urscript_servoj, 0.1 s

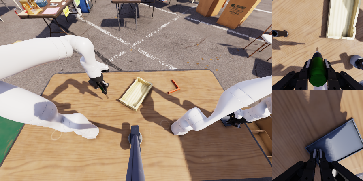R joints -66 40 29 113 -33 36 2, 92 -746 798, 0 0 -100, 91 -41 0, 6. L joints -6 -3 -29 118 -3 65 9, 296 214 1026, 1 -1 -100, -51 -86 1, 33. Camera -90 -2 1573, 54 -2 -84, -3 -100 0
servoj([-1.1483, 0.7037, 0.5103, 1.9652, -0.5777, 0.6206, 0.0420]) # right
rq_move(237) # right
servoj([-0.1058, -0.0573, -0.5078, 2.0512, -0.0437, 1.1290, 0.1489]) # left
rq_move(156) # left

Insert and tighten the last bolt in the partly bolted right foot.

servoj([-1.1113, 0.7064, 0.5665, 1.9651, -0.6187, 0.6480, -0.1024]) # right
rq_move(254) # right
servoj([-0.1061, -0.0584, -0.5072, 2.0494, -0.0446, 1.1317, 0.1500]) # left
rq_move(186) # left
